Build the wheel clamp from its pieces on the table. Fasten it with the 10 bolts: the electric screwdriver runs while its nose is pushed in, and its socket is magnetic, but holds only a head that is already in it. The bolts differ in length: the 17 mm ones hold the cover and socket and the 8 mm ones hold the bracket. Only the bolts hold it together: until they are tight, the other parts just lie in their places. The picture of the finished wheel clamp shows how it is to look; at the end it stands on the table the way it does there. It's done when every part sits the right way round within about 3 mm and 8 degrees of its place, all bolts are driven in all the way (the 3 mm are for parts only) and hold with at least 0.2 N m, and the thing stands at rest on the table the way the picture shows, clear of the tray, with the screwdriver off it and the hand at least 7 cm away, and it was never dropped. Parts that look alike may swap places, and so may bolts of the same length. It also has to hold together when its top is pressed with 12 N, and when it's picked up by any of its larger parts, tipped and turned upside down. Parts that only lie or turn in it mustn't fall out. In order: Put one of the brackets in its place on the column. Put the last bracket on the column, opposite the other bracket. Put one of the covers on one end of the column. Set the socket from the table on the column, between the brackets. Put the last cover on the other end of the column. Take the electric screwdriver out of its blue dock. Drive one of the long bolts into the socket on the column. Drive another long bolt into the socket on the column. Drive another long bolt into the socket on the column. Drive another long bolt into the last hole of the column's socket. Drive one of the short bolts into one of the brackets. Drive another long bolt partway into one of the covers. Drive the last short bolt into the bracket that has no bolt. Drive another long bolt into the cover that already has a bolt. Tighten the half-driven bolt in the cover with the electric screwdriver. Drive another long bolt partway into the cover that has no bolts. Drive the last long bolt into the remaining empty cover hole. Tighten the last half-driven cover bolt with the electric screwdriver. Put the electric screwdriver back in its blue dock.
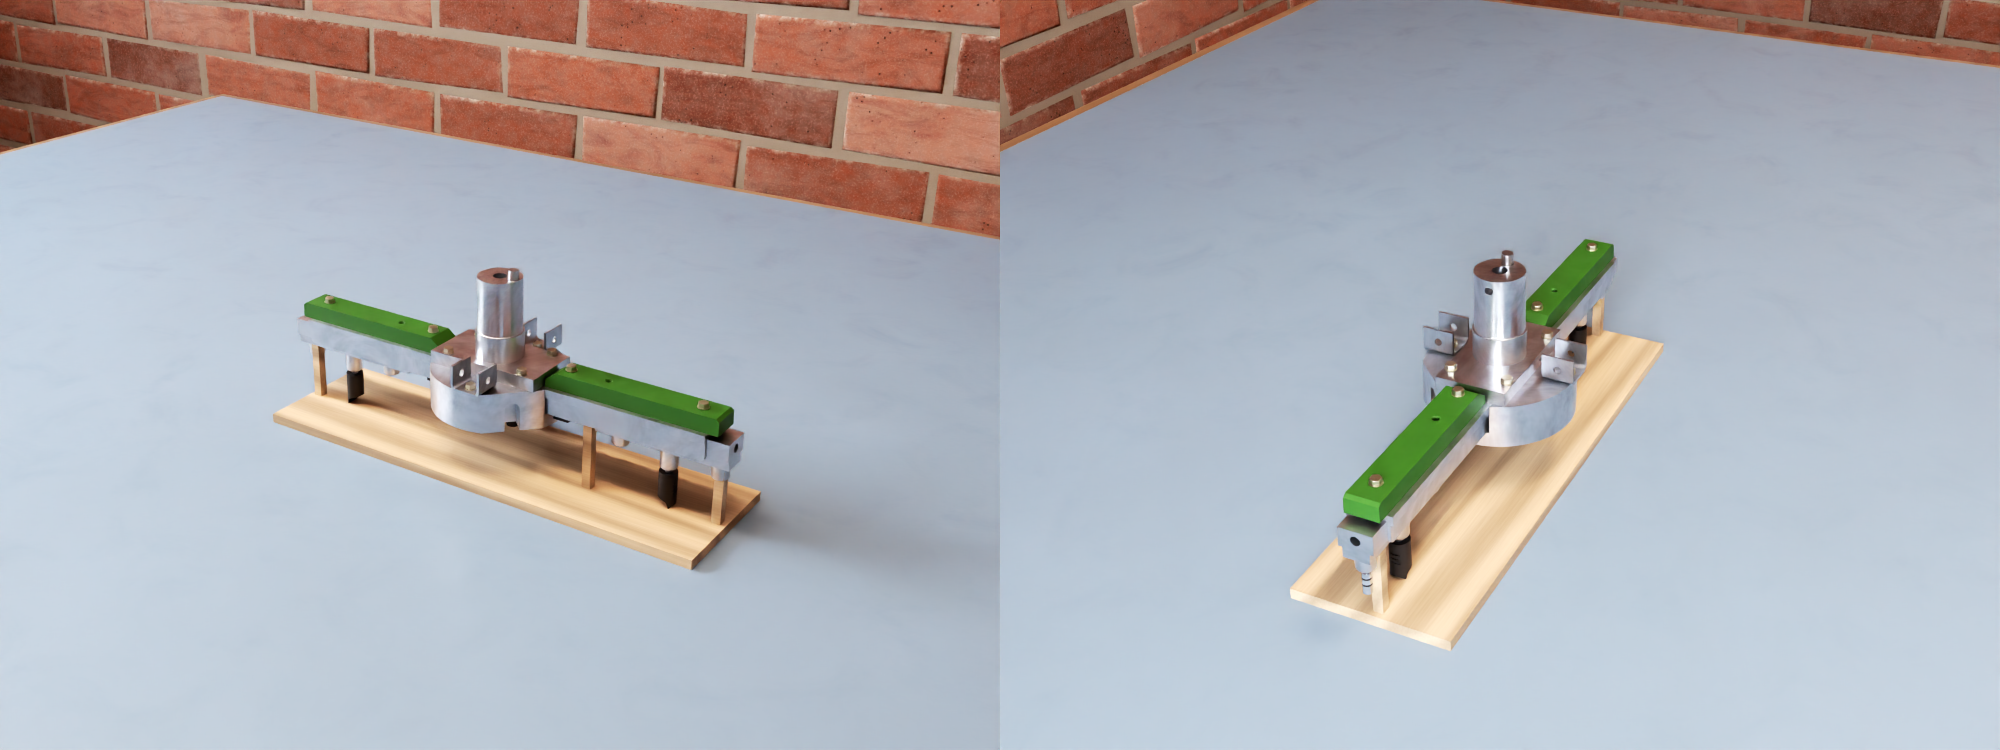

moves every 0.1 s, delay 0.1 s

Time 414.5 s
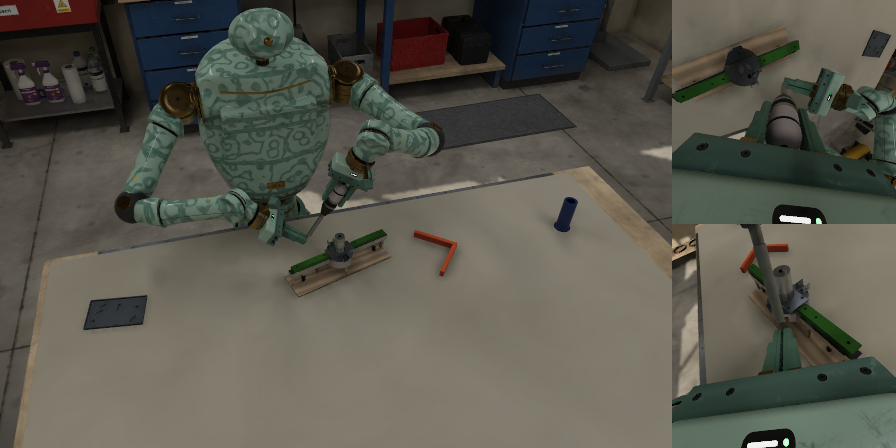C542 R474764527584555499500499400002e357742537 L492730528454589500411454499036e559714578

L498502501
L498501501500499500500
L497500501502496500500
L497500501504493500500
L498500502504492500500
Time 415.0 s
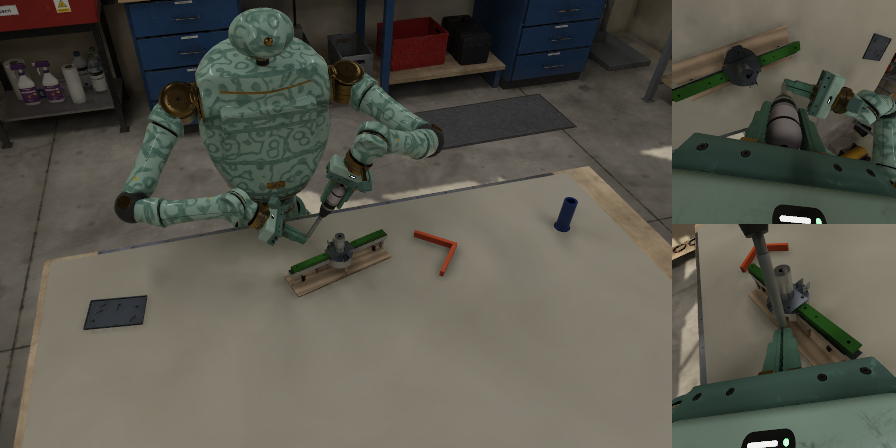C542 R474764528583555499500499400002e357742537 L491731528454589500411454496036e559715577

L500500503504492501500
L501501502505492501500
L501501500505491500500
L500501499505491500500
L500500499504491500500
